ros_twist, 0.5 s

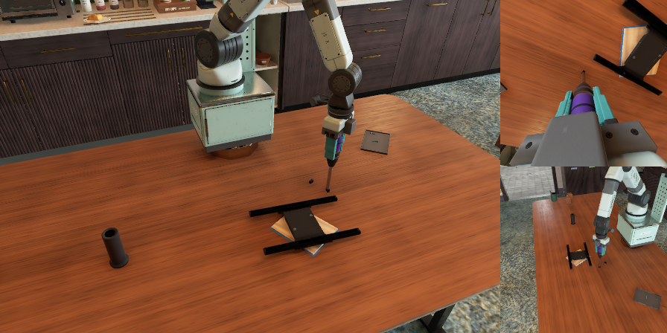R 362 201 912, 0 0 -100, 54 -84 1, 37. Camera 1099 -329 1505, -76 28 -59, 35 94 -1

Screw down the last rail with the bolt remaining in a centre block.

twist: {linear: {x: 0.001, y: 0.001, z: -0.017}, angular: {x: 0.00, y: 0.00, z: 0.00}}
gripper: {position: 0.000}
